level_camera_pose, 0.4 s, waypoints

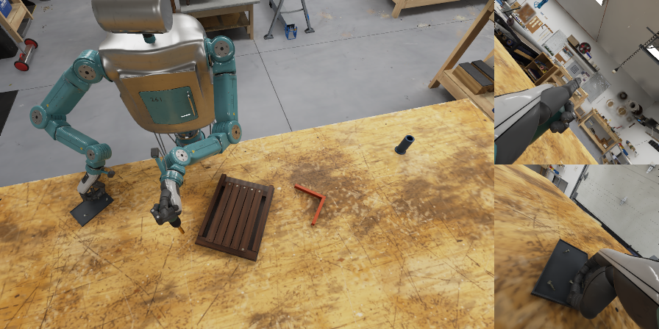R -657 963 465, 5 99 -15, -81 -5 -59, 0, tips 18 39 106, 19 52 108, 6 44 67. L -269 605 216, -61 -7 -79, -79 4 61, 0, tips 65 -95 80, 22 -33 67, 5 -29 64. Base. Camera 961, -2 84 54, 100 3 0
R336741366505599485419495441000t500500500i500500500m500500500 L433651304439493421421504561000t500500500i500500500m500500500 B500500500

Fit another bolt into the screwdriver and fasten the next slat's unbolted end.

R336737366504599485419495441000t500501500i500497498 Lt500499500i501497495m500494494
